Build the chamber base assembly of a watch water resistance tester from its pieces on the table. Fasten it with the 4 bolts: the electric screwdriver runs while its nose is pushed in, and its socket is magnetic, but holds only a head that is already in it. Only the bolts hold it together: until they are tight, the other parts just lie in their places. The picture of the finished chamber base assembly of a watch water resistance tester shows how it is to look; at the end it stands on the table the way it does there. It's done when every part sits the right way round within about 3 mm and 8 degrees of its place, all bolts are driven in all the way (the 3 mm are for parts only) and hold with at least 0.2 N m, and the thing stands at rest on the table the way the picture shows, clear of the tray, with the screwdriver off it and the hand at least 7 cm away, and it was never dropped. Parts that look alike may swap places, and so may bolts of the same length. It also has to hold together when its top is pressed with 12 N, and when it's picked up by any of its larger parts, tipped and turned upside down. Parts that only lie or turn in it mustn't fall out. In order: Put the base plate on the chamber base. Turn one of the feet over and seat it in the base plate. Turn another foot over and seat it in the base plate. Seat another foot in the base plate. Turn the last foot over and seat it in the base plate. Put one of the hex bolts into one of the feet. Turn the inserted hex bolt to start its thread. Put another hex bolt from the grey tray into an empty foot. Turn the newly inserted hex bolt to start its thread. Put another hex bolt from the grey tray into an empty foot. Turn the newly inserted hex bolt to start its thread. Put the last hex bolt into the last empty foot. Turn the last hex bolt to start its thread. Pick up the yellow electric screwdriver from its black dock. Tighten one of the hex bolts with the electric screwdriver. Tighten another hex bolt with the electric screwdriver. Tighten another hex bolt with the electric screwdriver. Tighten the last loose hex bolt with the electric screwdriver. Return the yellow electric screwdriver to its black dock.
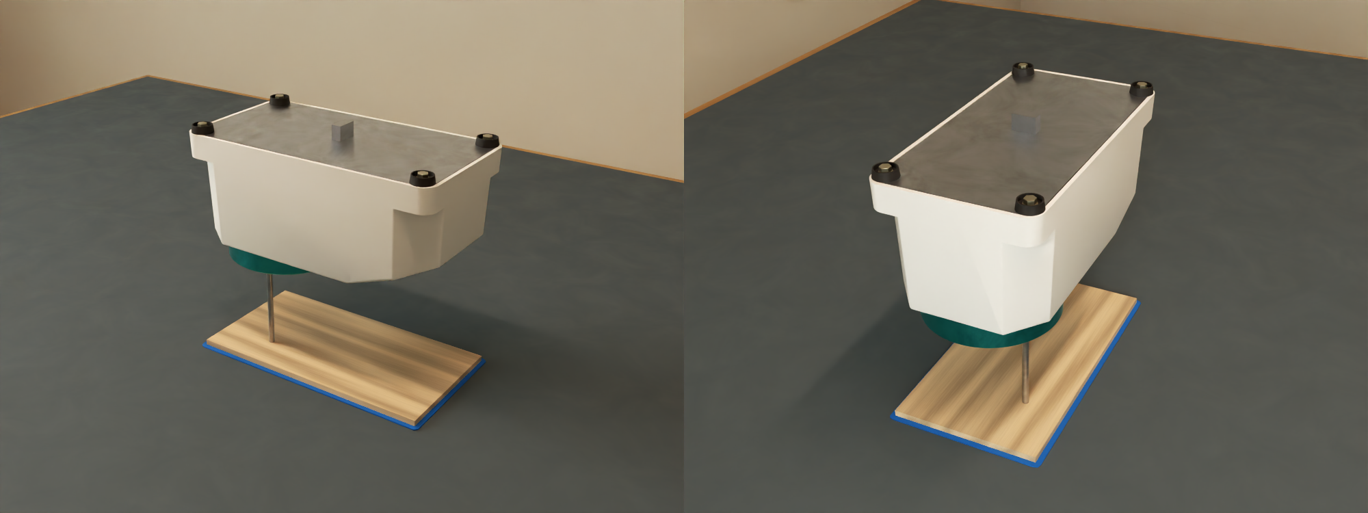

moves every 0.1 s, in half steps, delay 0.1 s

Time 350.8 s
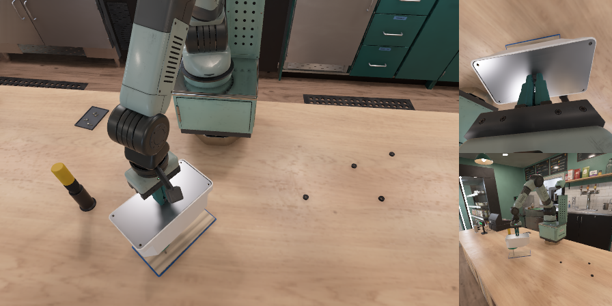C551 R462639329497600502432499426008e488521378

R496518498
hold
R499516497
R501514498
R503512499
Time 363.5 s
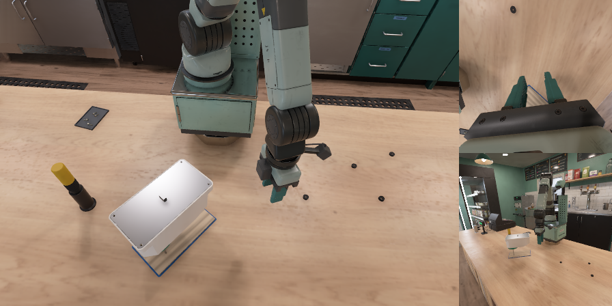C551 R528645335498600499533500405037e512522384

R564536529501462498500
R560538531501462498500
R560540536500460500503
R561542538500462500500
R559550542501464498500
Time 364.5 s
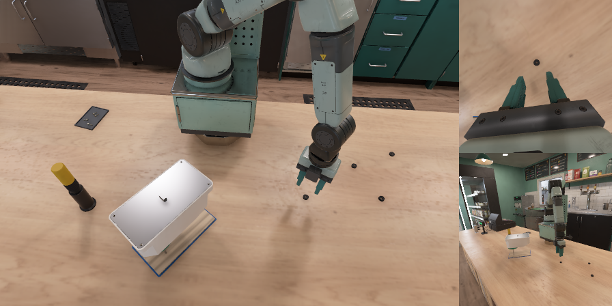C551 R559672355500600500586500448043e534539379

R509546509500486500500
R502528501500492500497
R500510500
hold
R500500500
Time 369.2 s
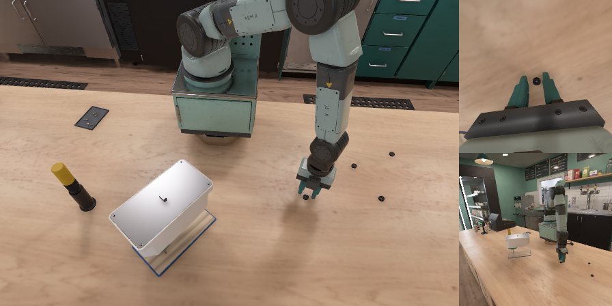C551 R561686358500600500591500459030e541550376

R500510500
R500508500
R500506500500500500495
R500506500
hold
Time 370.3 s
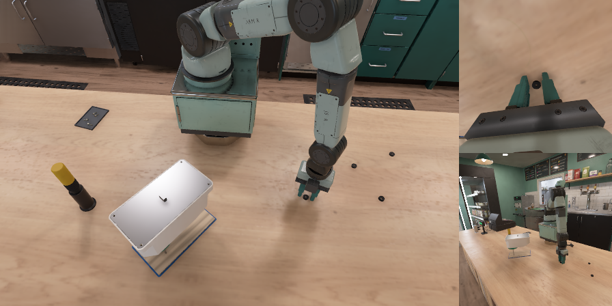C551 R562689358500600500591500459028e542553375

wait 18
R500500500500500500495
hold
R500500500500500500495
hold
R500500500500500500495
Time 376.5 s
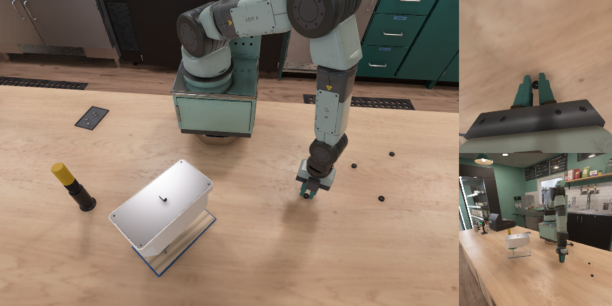C551 R561686358500600500591500459017e541551376

R484412487513512493500
R472406481515514492500
R460410473519518489500
R450414465522520489500
R443422462523522485500
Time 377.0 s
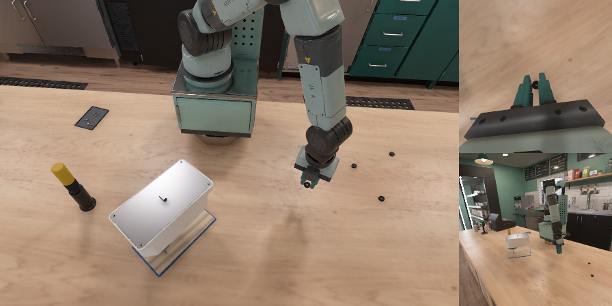C551 R556664354507599511586499448017e520535373

R437428461524522483500
R432438461523524482500
R429444459523524481500
R428452461522524480500
R423456462520524479500
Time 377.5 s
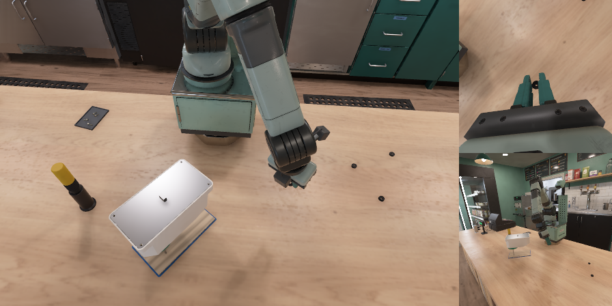C551 R541647345524594526574500433017e492529370

R421458466521524477500
R421460466519524476500
R421464466519524476500
R422470469517524475500
R422474469516526474500e420526499
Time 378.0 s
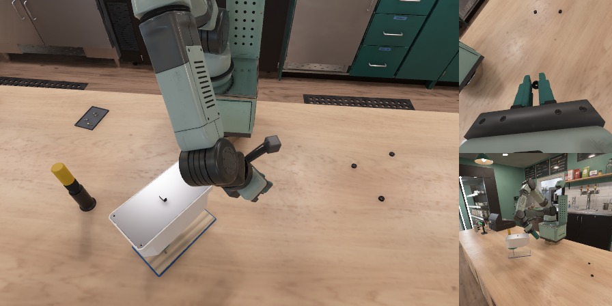C551 R518634334552579534556500417017e470531369

R424476468513524475500
R419476469514524473500
R413474473512524472500
R409476476510524471500
R408480477509524473500
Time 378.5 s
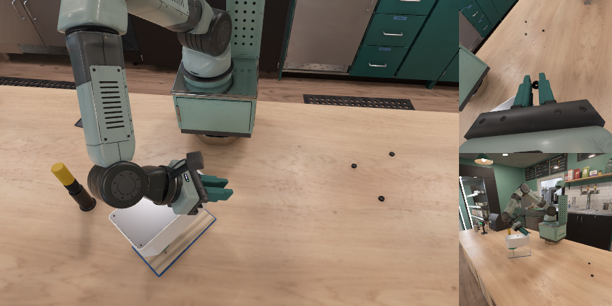C551 R496627326576558528535500406017e450538370

R401484478507524472500
R398486479506524471500
R396490483506524471500
R395496489505522473500
R394504492501520476500
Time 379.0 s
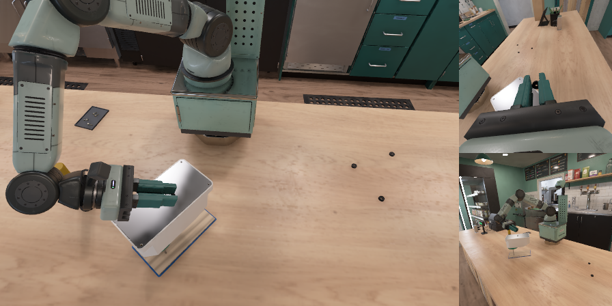C551 R470622320593535513514500401017e431550374

R398514497500518478500
R413528498501516480500
R435542500501512485500
R460546500500508491500
R483538498498506495500
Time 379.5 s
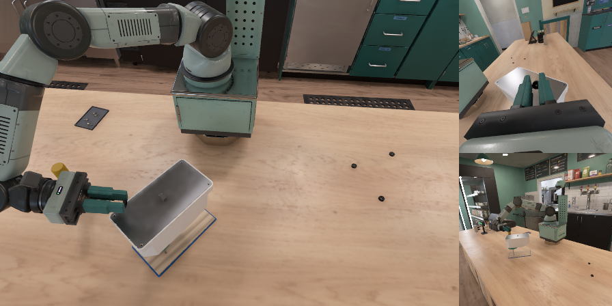C551 R445628319599517498498500400017e417568377

R498524499
hold
R500504500
hold
hold
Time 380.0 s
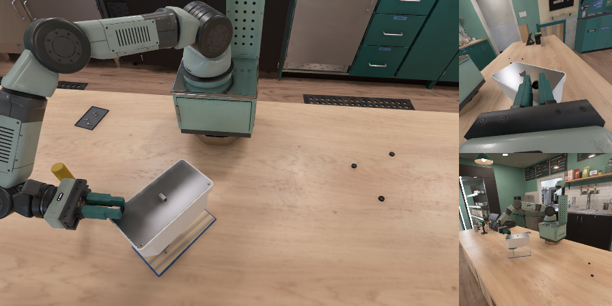C551 R443633319599514495495500400017e415573377

hold
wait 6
R500504500
R500508500
R500510500501500498500
R498510499
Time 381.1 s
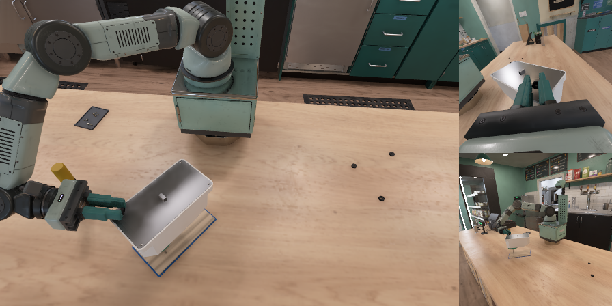C551 R443634319599514496496500400017e415574377

R501508498
R501506498
R500504500
R500504500
R500504500
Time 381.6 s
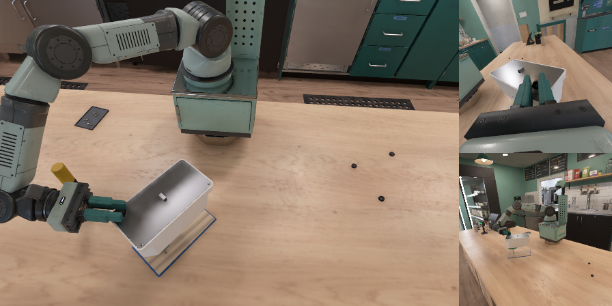C551 R443636319599514496496500400017e415576376

R500506500
R500500500
hold
hold
hold
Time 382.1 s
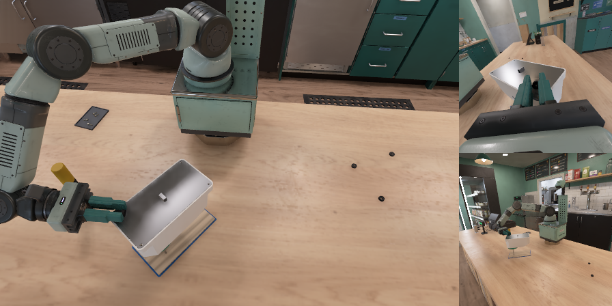C551 R443636319599514496495500400017e415576376

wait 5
R500500500500500500514
R500500500500500500511
hold
hold
R500500500501500503500
R502500501502500510500
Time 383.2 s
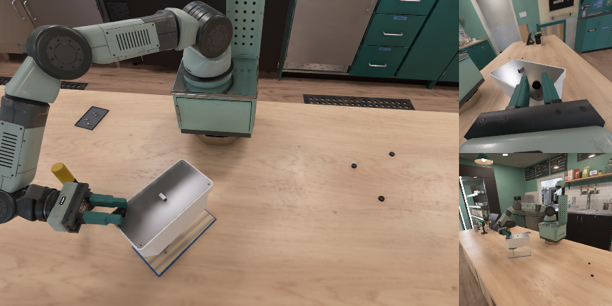C551 R443636319599514496495500400028e415576376

R504498500500500518500
R504498500500500527500
R503498499502500535500
R503498499503500538500
R503500499502500539500
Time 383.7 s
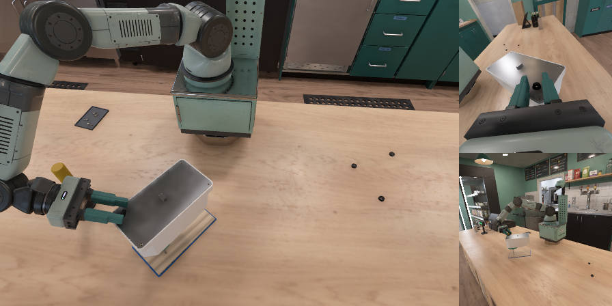C551 R444636319594533495495500400028e419565377

R501500498502500539500
R503500499502498539500
R502502501502500539500
R502502501500500538500
R500502500500500538500
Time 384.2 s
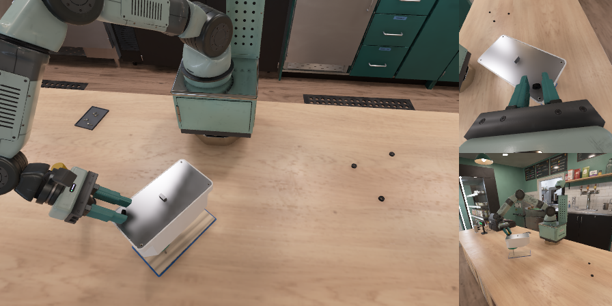C551 R444636319577564497495500400028e430548377

R500502500502500539500
R502502501502500539500
R500502500502500539500
R501502498502500539500
R501504498502500539500
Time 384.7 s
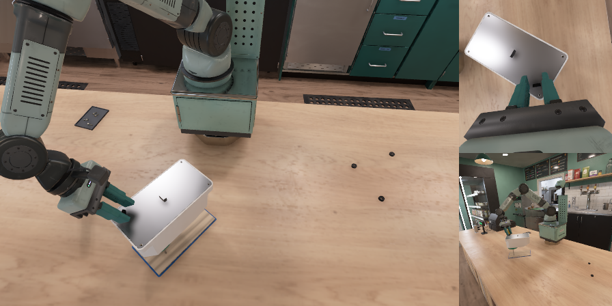C551 R445637319547588498495500400028e444535377

R500506500502498539500
R500506500501500537500
R500504500501500537500
R500506500502500539500
R500506500502500539500
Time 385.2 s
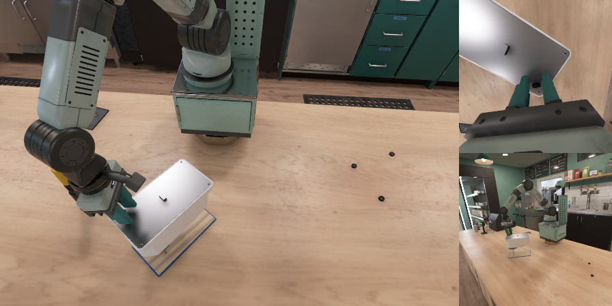C551 R445638319517599499496500400028e460527376

R500506500502500535500
R500504500501500528500
R500502500501500521500
R500500500501500512500
hold
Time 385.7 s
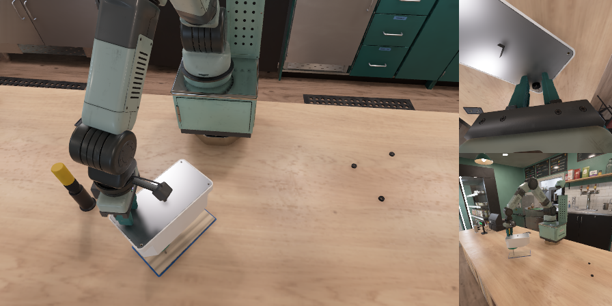C551 R444640319488599500496500400028e476526373

R500502500
hold
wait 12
R500500500500500500495
hold
R500500500500500500495
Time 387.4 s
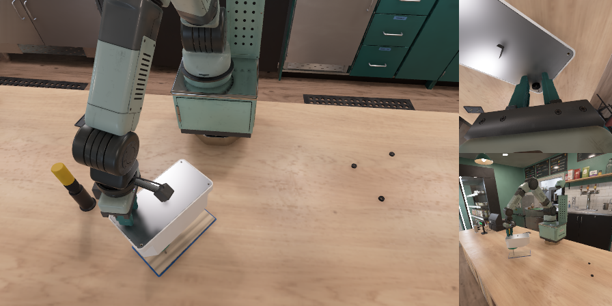C551 R445640319486599501496500400028e477526373

R500500500500500500495
hold
R500500500500500500495
hold
R500500500500500500495
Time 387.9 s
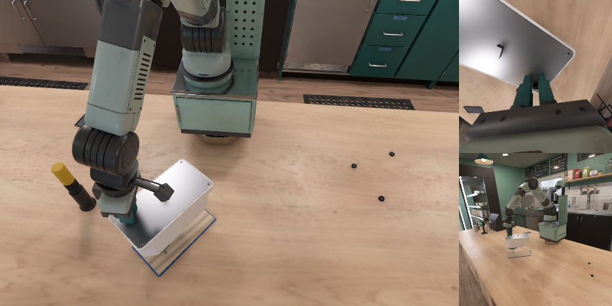C551 R445640318486599501496500400017e477526373

R500500500500500500504
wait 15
R502494501499500497500
R502488501499500493500
R502484501499502484500
R500484500498504477500
R500486500499506470500
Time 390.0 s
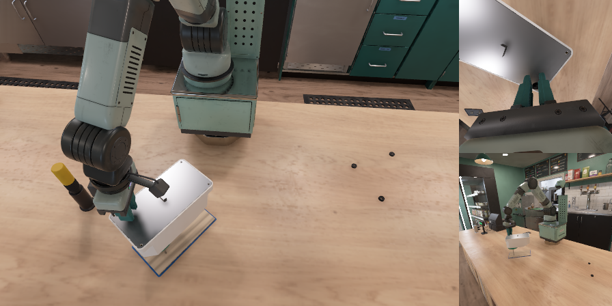C551 R445637319494600500495500400017e474525375

R500488500498506465500
R497490501497504462500
R495492502497504462500
R495494502497506462500
R496496500494506463500
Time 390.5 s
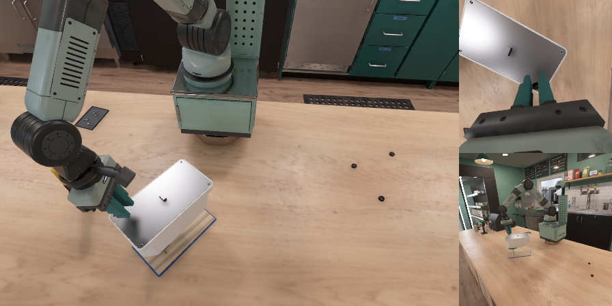C551 R444634319526596498490500401017e459527377

R496498500494506463500
R495498502494506463500
R495500502494506463500
R496500500494506463500
R496500498494506463500e437542508
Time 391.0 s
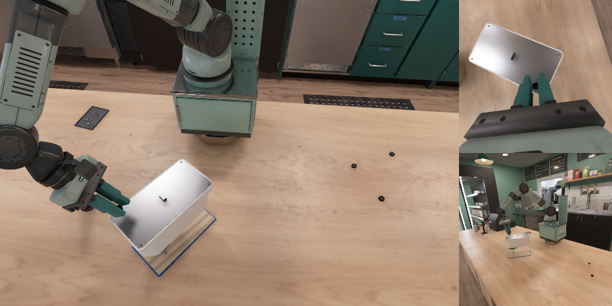C551 R443634319557582491484500401017e443533379

R495500497494506463500
R494498499492506462500
R494498499492506462500
R492498498491506464500
R491498500491504464500
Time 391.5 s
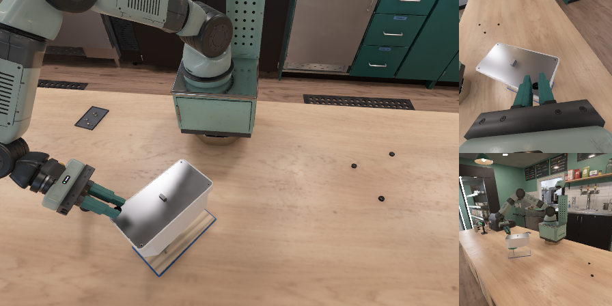C551 R441633319580558483479500402017e428545381

R491498500491504464500
R491498500491506464500
R488500501491506464500
R488500501489506465500
R489502499490506468500
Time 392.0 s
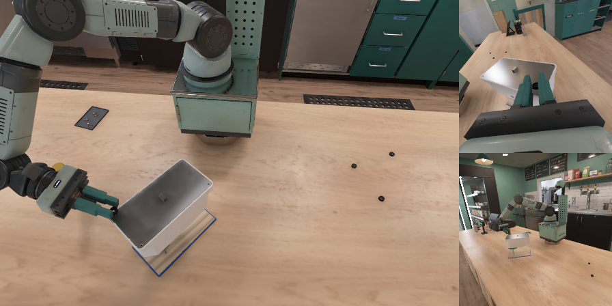C551 R439633319593527475474500403017e416559383

R490504497492506471500
R494504499495504479500
R497506501497502485500
R498504499497500492500
hold
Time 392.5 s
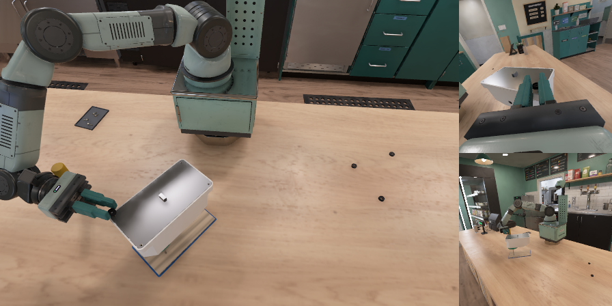C551 R437634318595506471471500404017e410572385

hold
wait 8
R502502501
R502506501
R500510500
R499510502
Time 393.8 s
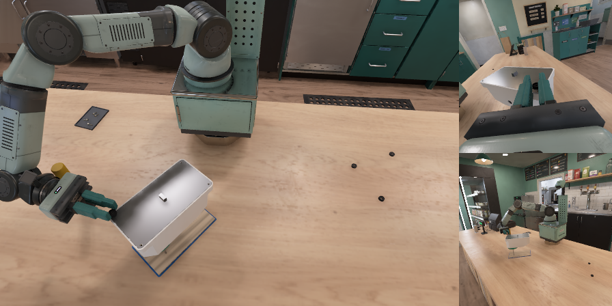C551 R437635318596506471471500404017e410573385

R502508501
R500506500
R500504500
R500504500
R500504500
